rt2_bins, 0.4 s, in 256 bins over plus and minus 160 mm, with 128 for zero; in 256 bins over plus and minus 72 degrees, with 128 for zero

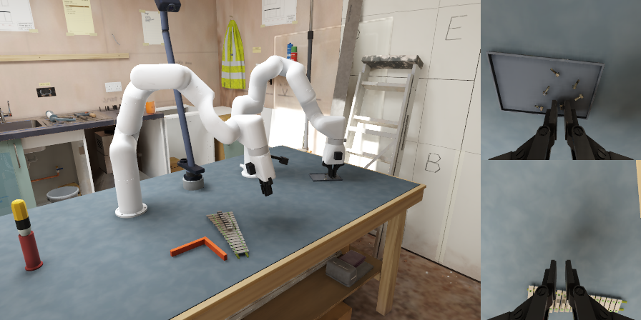R 467 52 128, 5 20 -98, 97 -26 0, 13. L 375 580 37, -2 -3 -100, 50 86 -4, 10. Camera 1304 -710 613, -75 58 -31, 61 79 -2

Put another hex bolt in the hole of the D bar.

0 128 128 128 128 128 128 218 128 128 122 128 128 128 226
